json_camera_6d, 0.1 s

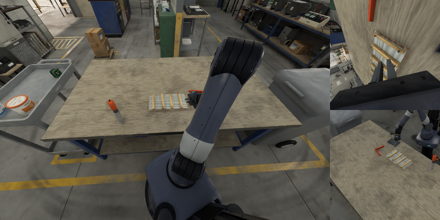R 164 -70 808, -38 -4 92, 48 84 24, 13. Base. Camera 688, 0 -60 -80
{"arm": {"position": [0.164, -0.070, 0.808], "rotation": [0.789, -0.535, 0.301, 0.481, 0.843, 0.239], "gripper": 0.013}, "base": [0.000, 0.000, 0.000]}

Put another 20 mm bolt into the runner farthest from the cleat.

{"arm": {"position": [0.177, -0.058, 0.800], "rotation": [0.901, -0.310, 0.304, 0.265, 0.947, 0.183], "gripper": 0.016}, "base": [0.000, 0.000, 0.000]}
